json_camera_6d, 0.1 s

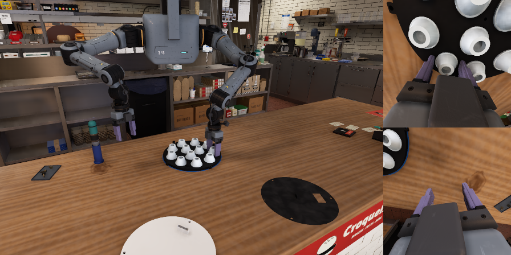R -309 37 1088, 5 94 34, -63 30 -72, 72. L 113 121 1200, 0 93 38, -47 -34 82, 62. Base. Camera 597, 0 -92 -38
{"right": {"position": [-0.309, 0.037, 1.088], "rotation": [0.778, 0.175, -0.604, -0.626, 0.298, -0.720], "gripper": 0.072}, "left": {"position": [0.113, 0.121, 1.200], "rotation": [-0.882, 0.176, -0.437, -0.471, -0.337, 0.815], "gripper": 0.062}, "base": [0.000, 0.000, 0.000]}

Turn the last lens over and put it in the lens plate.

{"right": {"position": [-0.309, 0.037, 1.088], "rotation": [0.776, 0.176, -0.605, -0.628, 0.299, -0.719], "gripper": 0.072}, "left": {"position": [0.113, 0.118, 1.198], "rotation": [-0.883, 0.175, -0.436, -0.470, -0.337, 0.816], "gripper": 0.062}, "base": [0.000, 0.000, 0.000]}
